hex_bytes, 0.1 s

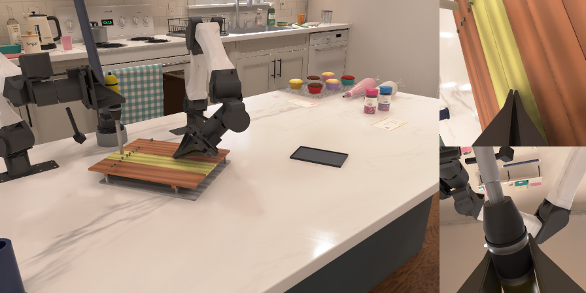R -268 240 950, 89 -3 46, -46 3 89, 32. L -128 395 936, -73 62 -30, 57 79 24, 2. Camera 1209, -1 37 93, 100 3 0

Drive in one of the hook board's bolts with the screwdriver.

81580F8077FA812818B68800800800800800800FA3
